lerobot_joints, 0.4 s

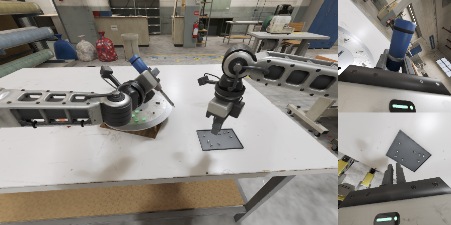R joints 93 47 -86 110 -86 95 18, 415 -176 93, 0 0 -100, 71 -70 0, 9. L joints 92 33 -101 115 -6 -63 -39, 566 22 213, 94 -33 -3, -23 -72 65, 34. Torso joints 268. Base. Head -4 38. Camera 126 -6 394, 78 -6 -62, -7 -100 0
{"right_j1.pos": 93.2, "right_j2.pos": 46.7, "right_j3.pos": -86.3, "right_j4.pos": 110.1, "right_j5.pos": -85.9, "right_j6.pos": 94.5, "right_j7.pos": 18.1, "right_grip.pos": 9, "left_j1.pos": 91.9, "left_j2.pos": 33.1, "left_j3.pos": -100.6, "left_j4.pos": 115.0, "left_j5.pos": -6.2, "left_j6.pos": -62.9, "left_j7.pos": -39.5, "left_grip.pos": 31, "t1.pos": 268.2, "forward.pos": 0.0, "left.pos": 0.0, "turn_left.pos": 0.0, "pan.pos": -4.1, "tilt.pos": 38.1}

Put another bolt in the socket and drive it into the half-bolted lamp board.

{"right_j1.pos": 88.5, "right_j2.pos": 52.5, "right_j3.pos": -88.9, "right_j4.pos": 111.4, "right_j5.pos": -90.9, "right_j6.pos": 90.3, "right_j7.pos": 28.2, "right_grip.pos": 9, "left_j1.pos": 102.5, "left_j2.pos": 26.8, "left_j3.pos": -109.7, "left_j4.pos": 101.7, "left_j5.pos": -1.6, "left_j6.pos": -56.6, "left_j7.pos": -59.2, "left_grip.pos": 0, "t1.pos": 262.3, "forward.pos": 0.0, "left.pos": 0.0, "turn_left.pos": 0.0, "pan.pos": -4.1, "tilt.pos": 38.1}
